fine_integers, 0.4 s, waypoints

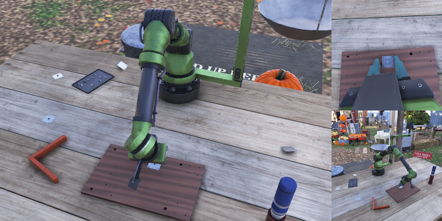R 393 62 802, -54 -10 -84, -19 98 0, 42. Camera 966 331 1502, -72 -29 -64, -36 93 -1
39300,6243,80178,2462,-25502,686,4155

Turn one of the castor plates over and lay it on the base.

38259,6221,80380,6561,-29376,371,3555
